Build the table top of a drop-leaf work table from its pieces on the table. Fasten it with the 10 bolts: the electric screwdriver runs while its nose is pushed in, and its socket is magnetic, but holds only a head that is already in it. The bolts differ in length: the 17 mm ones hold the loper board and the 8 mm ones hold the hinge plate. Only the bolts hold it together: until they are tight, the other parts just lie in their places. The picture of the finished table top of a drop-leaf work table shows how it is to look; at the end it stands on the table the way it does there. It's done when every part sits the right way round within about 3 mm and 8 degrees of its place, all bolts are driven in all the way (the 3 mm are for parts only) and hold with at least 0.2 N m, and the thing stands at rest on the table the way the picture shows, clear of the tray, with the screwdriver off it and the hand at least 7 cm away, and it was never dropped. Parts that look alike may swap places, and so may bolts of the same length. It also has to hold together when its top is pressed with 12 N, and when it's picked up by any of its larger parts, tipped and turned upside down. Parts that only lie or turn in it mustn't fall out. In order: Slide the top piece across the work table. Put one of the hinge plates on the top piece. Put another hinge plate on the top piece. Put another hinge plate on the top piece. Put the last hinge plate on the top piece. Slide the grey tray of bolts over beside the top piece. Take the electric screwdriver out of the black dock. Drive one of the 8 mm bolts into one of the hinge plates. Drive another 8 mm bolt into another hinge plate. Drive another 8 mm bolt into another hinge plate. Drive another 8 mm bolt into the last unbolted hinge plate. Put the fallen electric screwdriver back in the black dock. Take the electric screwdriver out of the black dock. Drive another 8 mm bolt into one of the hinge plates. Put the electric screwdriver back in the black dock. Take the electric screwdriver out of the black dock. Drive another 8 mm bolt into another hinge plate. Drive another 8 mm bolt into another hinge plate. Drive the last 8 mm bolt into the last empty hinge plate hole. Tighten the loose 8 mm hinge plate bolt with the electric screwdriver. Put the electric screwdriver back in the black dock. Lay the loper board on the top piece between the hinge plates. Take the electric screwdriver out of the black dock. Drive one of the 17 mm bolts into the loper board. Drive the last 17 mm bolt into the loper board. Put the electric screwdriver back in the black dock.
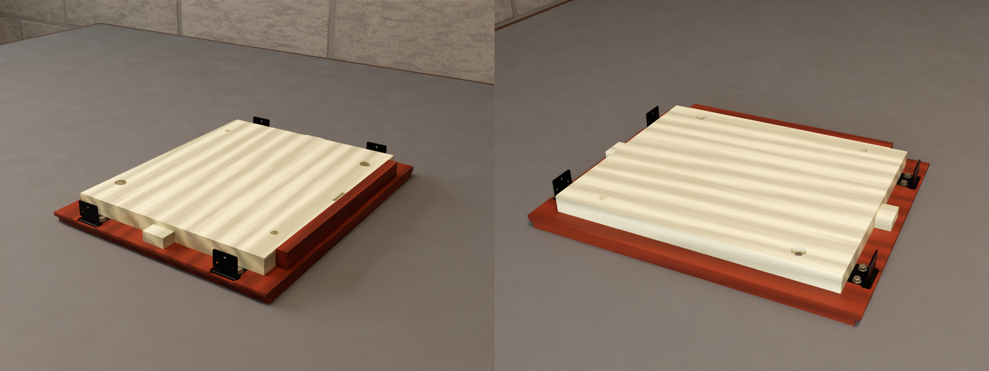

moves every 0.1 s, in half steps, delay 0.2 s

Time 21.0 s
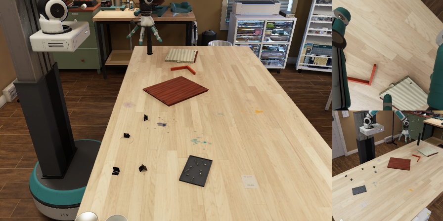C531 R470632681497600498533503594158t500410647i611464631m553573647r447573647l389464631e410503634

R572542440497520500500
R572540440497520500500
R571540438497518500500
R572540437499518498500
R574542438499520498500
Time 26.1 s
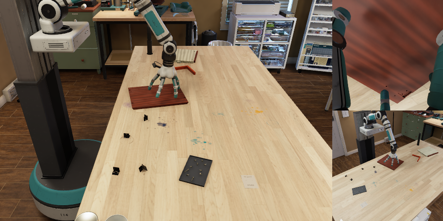C531 R499674594491600500599509491156t500410647i611464631m551571647r448561650l389464631e442531595

hold
hold
hold
Rr500501500
hold
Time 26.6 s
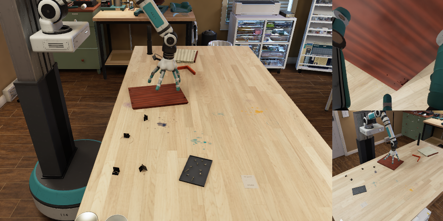C531 R499666594490599501599510491158t500410647i611464630m553573646r447572647l389464630e439525595

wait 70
R501498502500498500500
R514502509500490500500
R530508522500480500500
R547514533500468500500
R554524538500464500500
R541540528500472500500
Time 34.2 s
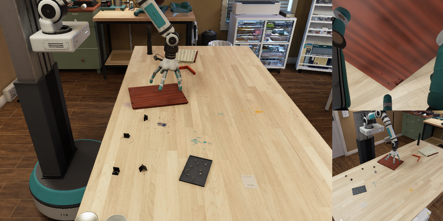C531 R502667596490599500599510499158t500410647i612464630m553573646r447573647l388464630e441528597

R522552516500484500500
R508554506
R500546500
R499534498
R499522498
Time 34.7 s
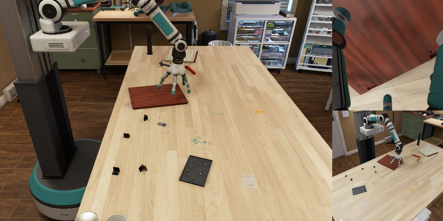C531 R512678603489599497597512520158t500410647i612464630m553573646r447573647l388464630e447543601

hold
hold
hold
hold
hold
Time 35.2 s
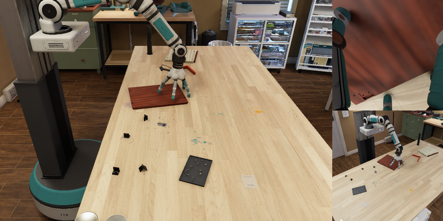C531 R512684603489599498597511519158t500410647i612464630m553573646r447573647l388464630e448548601

R496500498
R488498495
R478498493
R472498490500506500500
R468498488500512500500
R463498485500520500500
R456498480501526502500r500495501
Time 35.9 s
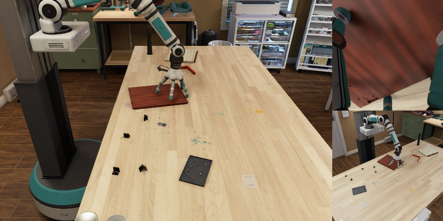C531 R508684602490599498598511518158t500410647i612464630m553573646r447574646l388464630e447545601

R452498475501524502500m500498501r500492502
R455498476500520500500r501490503
R461498483500516500500r501489504
R472498490500512503500r501488504
R489494494r501487505
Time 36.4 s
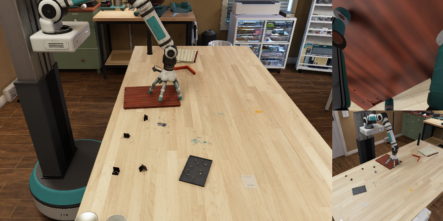C531 R499684597490600500600510500158t500410647i612464630m553573646r447579644l388464630e445538597

R503486495r502487505
R506466498500502500500r502487505
R504446499
R504426499r501498501
R502422499r500506498
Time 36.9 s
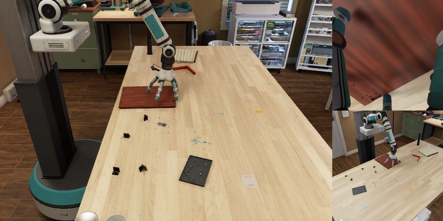C531 R497680596489599500599511495158t500410647i612464630m553573647r447569648l388464630e444535596

R500450497r499508497
R499484498
hold
hold
hold
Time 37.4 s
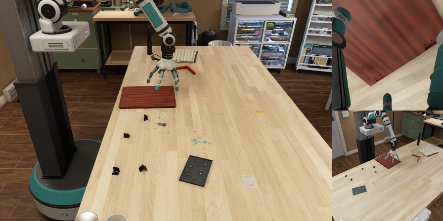C531 R497666596490599500599510494158t500410647i612464630m553573647r447572647l388464630e439525596

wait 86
R497498497t500502500i501500499m499499500r501498500l499500499
R494498490500496500500t500505501m498497501r503497501
R491498481502492499500t500511503i499501501m494492503r506492503l501501501
R488498474502490499500t500521505i497501503m489485505r511485505l503501503
R484498466502488499500t500522503i494502505m487483504r512483504l506502505
